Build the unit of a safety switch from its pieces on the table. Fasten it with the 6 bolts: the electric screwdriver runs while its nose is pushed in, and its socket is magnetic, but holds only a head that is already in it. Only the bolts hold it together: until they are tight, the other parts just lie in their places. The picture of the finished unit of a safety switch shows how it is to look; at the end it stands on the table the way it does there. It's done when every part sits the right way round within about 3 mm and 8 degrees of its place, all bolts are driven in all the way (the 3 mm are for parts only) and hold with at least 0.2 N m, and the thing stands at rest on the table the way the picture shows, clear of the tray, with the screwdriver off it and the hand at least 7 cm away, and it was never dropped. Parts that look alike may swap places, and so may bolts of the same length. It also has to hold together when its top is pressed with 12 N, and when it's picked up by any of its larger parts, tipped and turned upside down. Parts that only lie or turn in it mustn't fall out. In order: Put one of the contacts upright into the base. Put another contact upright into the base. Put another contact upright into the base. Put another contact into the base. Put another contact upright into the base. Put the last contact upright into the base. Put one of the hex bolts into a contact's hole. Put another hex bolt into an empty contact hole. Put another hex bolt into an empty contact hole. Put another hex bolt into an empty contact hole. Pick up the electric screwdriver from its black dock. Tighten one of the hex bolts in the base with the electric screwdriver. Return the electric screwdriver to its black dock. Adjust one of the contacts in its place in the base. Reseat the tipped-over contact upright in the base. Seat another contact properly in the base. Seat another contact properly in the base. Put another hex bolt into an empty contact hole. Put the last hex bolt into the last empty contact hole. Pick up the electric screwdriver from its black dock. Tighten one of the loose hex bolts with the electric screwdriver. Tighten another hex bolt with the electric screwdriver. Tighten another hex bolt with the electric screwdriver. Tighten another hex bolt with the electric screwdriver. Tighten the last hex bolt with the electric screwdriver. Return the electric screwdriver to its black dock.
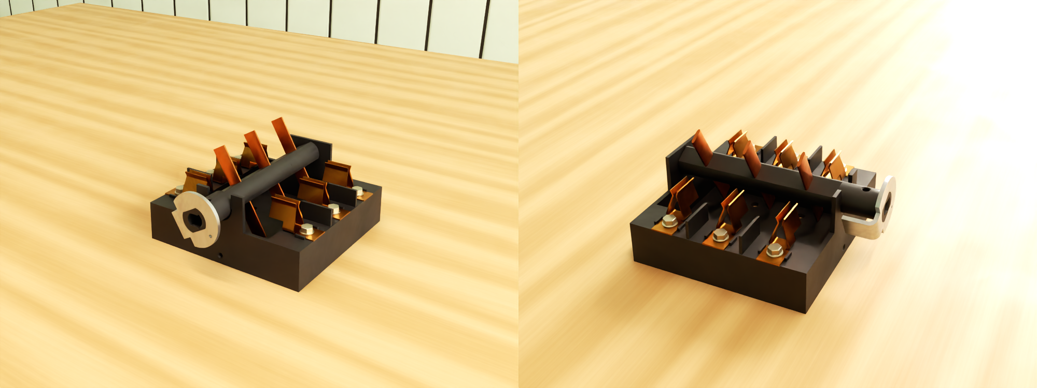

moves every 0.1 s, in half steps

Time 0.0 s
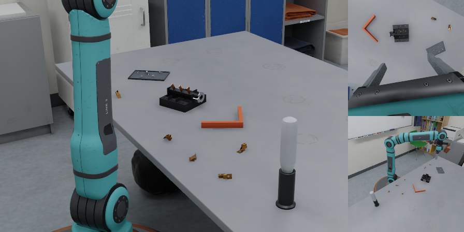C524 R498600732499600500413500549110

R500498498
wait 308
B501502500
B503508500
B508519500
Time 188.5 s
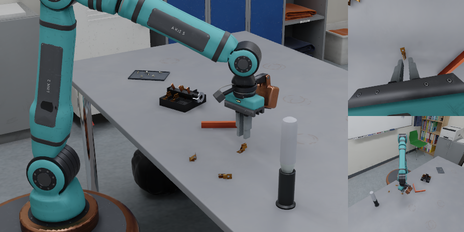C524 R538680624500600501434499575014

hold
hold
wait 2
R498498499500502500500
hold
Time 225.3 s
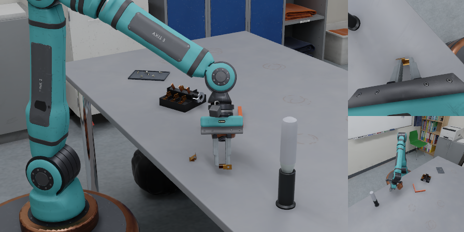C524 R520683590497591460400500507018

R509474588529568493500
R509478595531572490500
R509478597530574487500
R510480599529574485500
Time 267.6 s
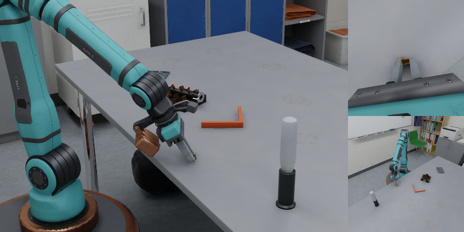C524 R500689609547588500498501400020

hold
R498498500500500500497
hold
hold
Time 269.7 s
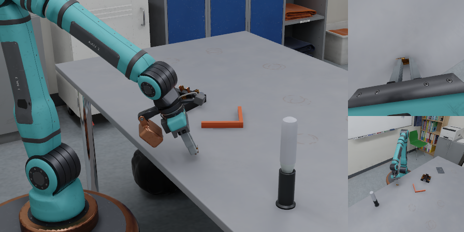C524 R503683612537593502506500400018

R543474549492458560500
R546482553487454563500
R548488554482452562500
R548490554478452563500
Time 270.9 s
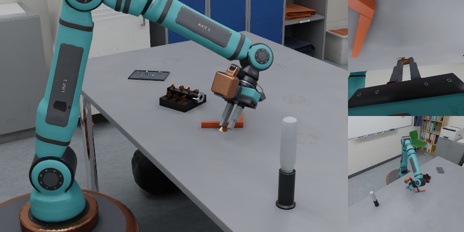C524 R527680640456572446578501437018

R531522534465468525500
R520526524473478517500
R511526512486488510500
R505520505493494504500
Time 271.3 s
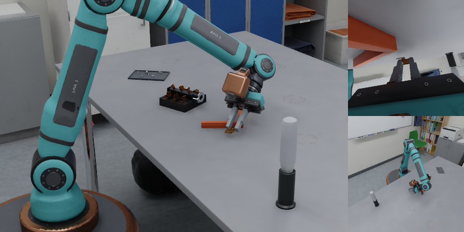C524 R532684644458555428586501450018

R500512502
R498504500
hold
hold
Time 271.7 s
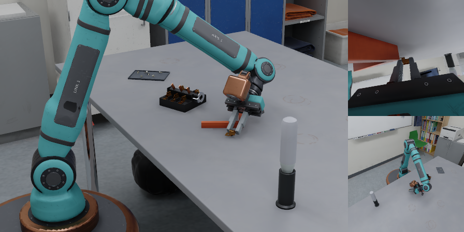C524 R532686645458554427587501451018

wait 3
R498500500
R498502500
R498504499
R498504499
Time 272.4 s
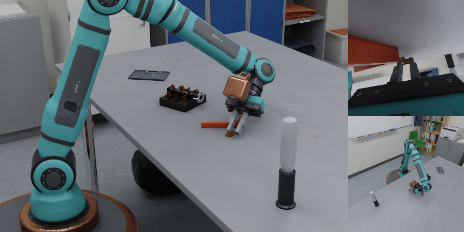C524 R532686645458554427587501451018

R498506499
R498506499
R498496500
hold
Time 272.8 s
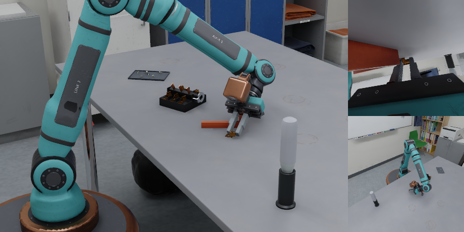C524 R532687645458554427587501451018

hold
R498496499
hold
hold
R498498499500500500514
R498498499500500500510
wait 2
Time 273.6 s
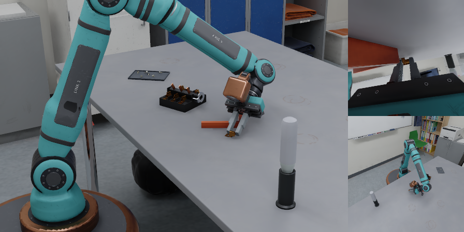C524 R532687644458554427587501451018

hold
hold
hold
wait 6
R498496500
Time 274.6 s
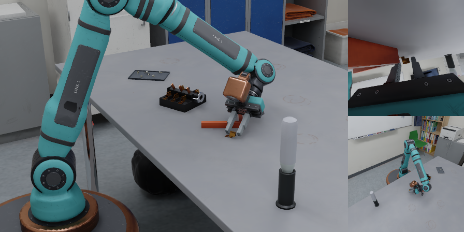C524 R532687644458554427587501451028

R499490502
R499482506502498500500
R500472508505492497500
R500466510509484496503
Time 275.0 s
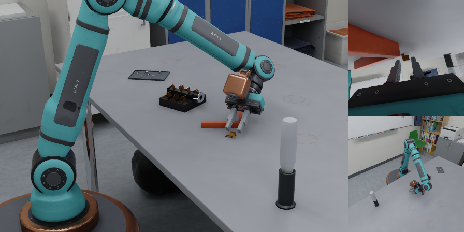C524 R533685645459555427588501452028

R500468508517470492500
R499474506524458490493
R499484502532448488500
R498492500537442491493
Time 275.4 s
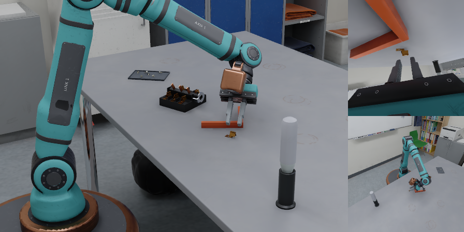C524 R533680647478566428596502472024

R498498499539438492500
R498500499542436496500
R498500499543434500500
R498500499542434502497
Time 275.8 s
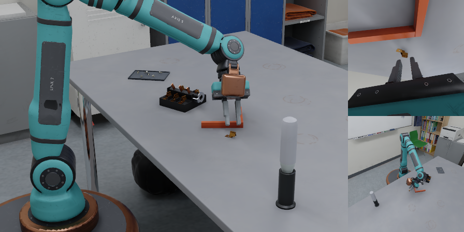C524 R533681647506584446599502514020

R498500499541434507507
R498500499540434511500
R497500497539436515500
R497500497537436518497
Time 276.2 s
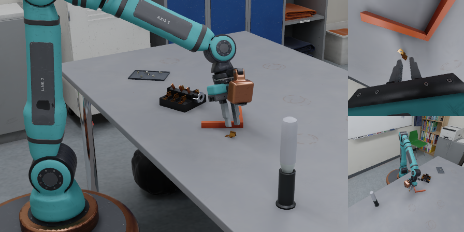C524 R533681646515595472586501550020

R497500497534436522500
R498500499531436525500
R498500499527442524500
R498500499522448523500
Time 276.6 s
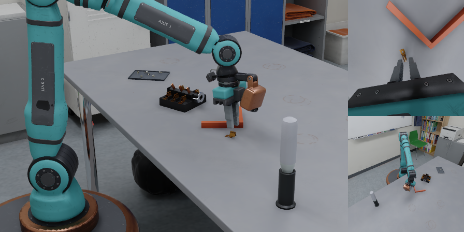C524 R533682646507600493562501578017

R496500499517462519500
R498498499512474514503
R498498499506486509500
R498498499503494503496
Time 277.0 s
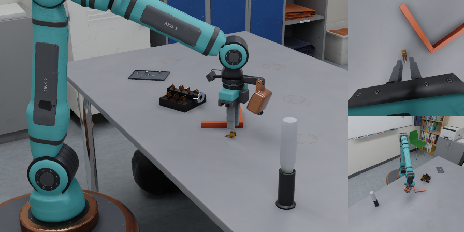C524 R532682646500600500550500587018

hold
hold
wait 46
R498498499
R497504497500506500500
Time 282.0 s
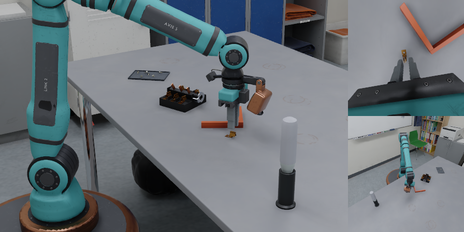C524 R532682646500600501550500587016

R497512495500510500500
R499520494500514500500
R499522494500514500500
R497518495
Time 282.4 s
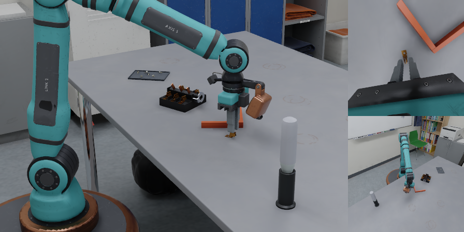C524 R532685645500600501555500583016

R497512497500506500500
hold
hold
hold
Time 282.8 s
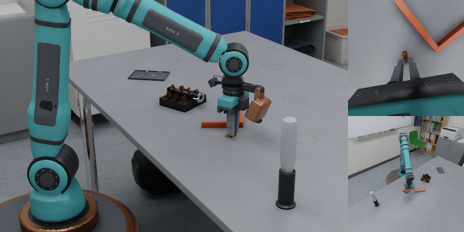C524 R532687645499600501558500582016

R498498499500500500497
hold
R498498499500500500497
hold
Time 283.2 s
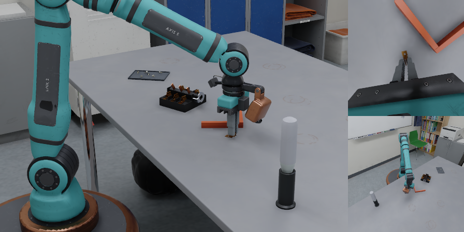C524 R532687645499600501558500582009

R498496500500500500497
hold
R498496500500500500497
hold
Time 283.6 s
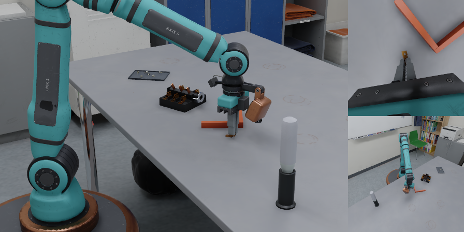C524 R532687645499600501558500582004

hold
R498498499500500498507
hold
hold
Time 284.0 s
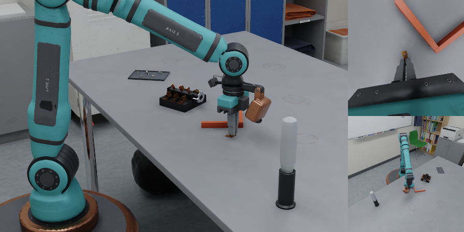C524 R532687645500600500558500582004

R498498500500500500500
hold
hold
R498496499
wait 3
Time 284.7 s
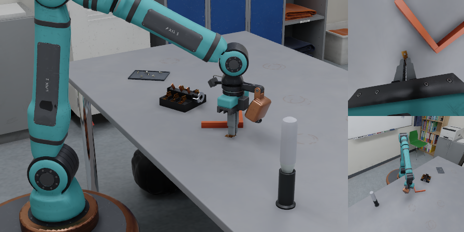C524 R532687645499600500558500582004

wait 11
R498494500
R498488500
R498476507500504500500
R493462522498512500500
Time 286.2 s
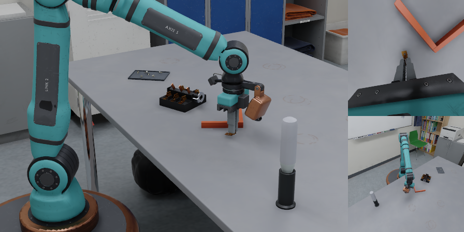C524 R532685645499600500559500581004

R490452544499524502500
R484446570497536503500
R483450589497546505500
R482456605497554505500
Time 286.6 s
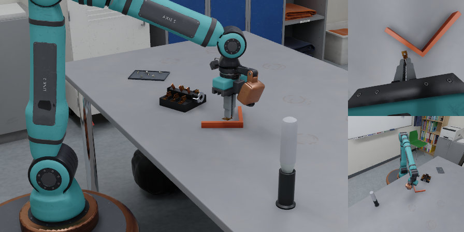C524 R530676657497600498575503566004

R480464614497560505500
R479470618498562507500
R479474618498562507500
R481478616500562508500
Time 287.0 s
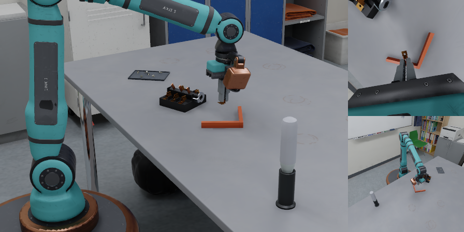C524 R527671677493600497593507535004

R481482618500564508500
R480486620500564508500
R478488623500564508500
R476488619502564508500
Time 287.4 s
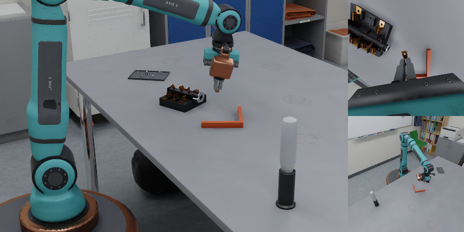C524 R524669695489599499599511502004

R470492612504562507500
R460494605504562507500
R446500598504560507500
R431504589504560507500
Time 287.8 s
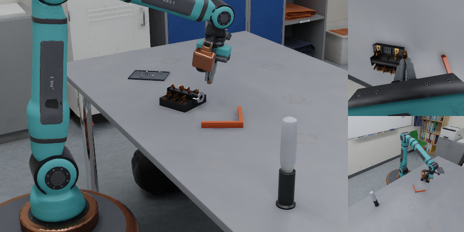C524 R517669716485599506591516462004

R423512574506556507500
R425520553505548505500
R436528532505536503500
R453534509503522503500
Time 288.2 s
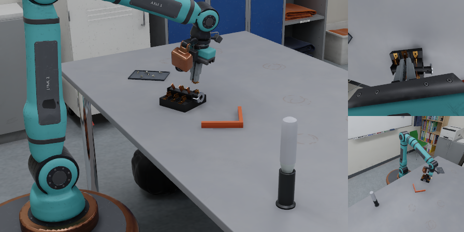C524 R505673725485598512577519439004

R468534495502512501500
R481526490
R488516493
hold
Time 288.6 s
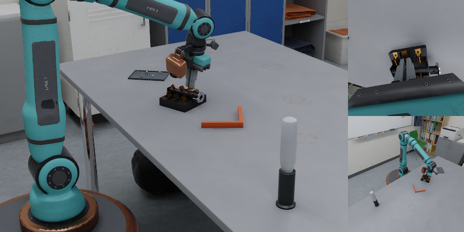C524 R502677724485598513575520437004

hold
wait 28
R498500499
R497502497
R495504497
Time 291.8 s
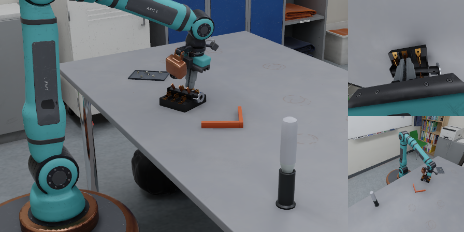C524 R502678723485598513575520437004

R495504497
R498504499
hold
R500502498
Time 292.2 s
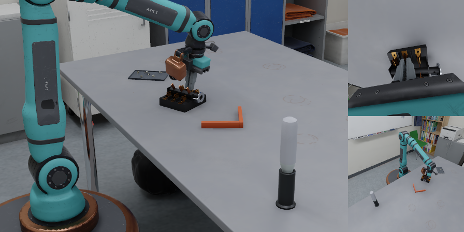C524 R502679723485598513575520437004

R498502499
R498504499
R498504500
hold
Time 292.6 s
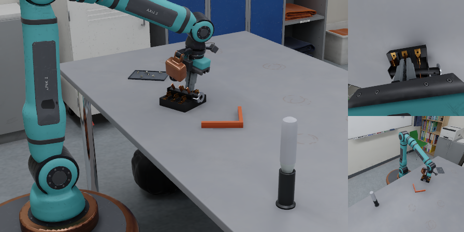C524 R502680723485598513575520437004

R498498500
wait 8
R500498498
R500498498498500499500
R500500498494500493500
R498500500489500488500
R496500501486500483500
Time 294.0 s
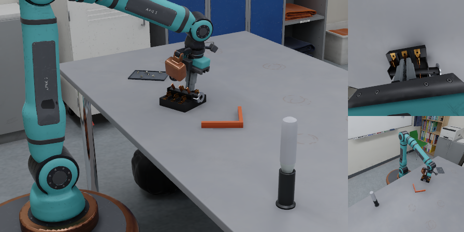C524 R502680723488599510576516437004

R496500501486500483500
R496500501488500484500
R496500501491500488500
R496500501494500491500
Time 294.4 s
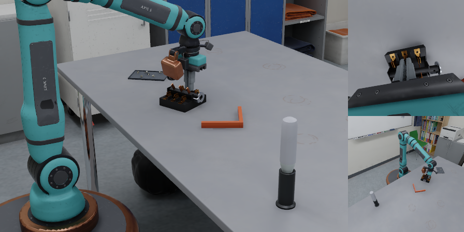C524 R502680723497600502577504436004

hold
hold
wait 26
R496500499
hold
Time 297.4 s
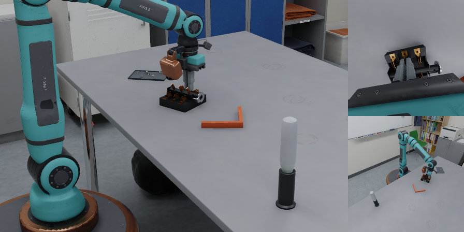C524 R501680723499600501577501436004

hold
hold
R498500499
hold
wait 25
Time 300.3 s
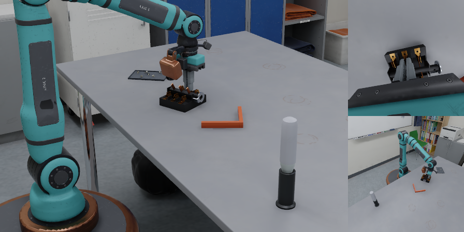C524 R501680723499600501577501436004

R498500499500500500514
R498498499500500500505
R498496500500500500497
hold
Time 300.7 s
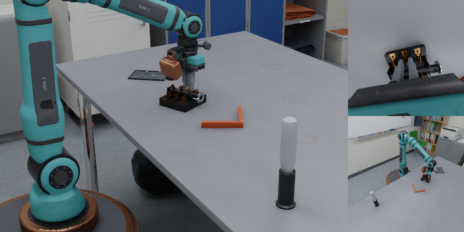C524 R501680723499600501577501436015

R498496500500500500497
R498496499500500500497
hold
hold
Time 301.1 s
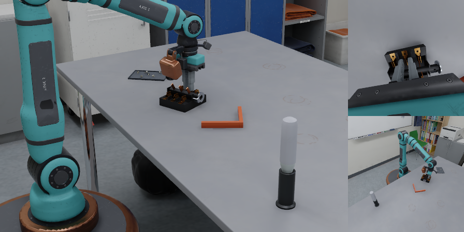C524 R501680723499600501577501436012

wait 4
R498498500500500500503
hold
R498498499500500500497
hold
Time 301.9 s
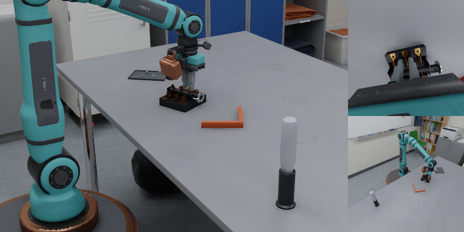C524 R501680723499600501577501436015

R498498499500500500497
hold
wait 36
R500496498
R500490500
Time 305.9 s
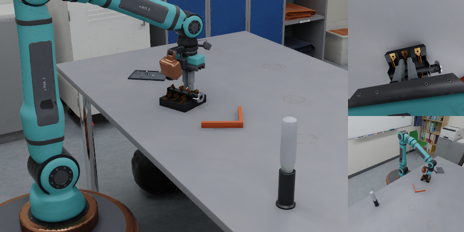C524 R501680723499600501577501436009

R498482500500500500505
R495466505500496498500
R489452515501490498505
R481444531505478497500
